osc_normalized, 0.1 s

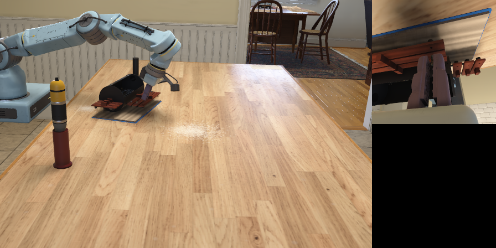R 653 -227 73, -36 7 -93, -22 -98 1, 6. Base. Camera 844 -1648 488, -3 94 -34, 100 4 3

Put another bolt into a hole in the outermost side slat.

[0.000, 0.000, -0.012, 0.000, 0.000, 0.000, 0.91, 0.000, 0.000, 0.000]
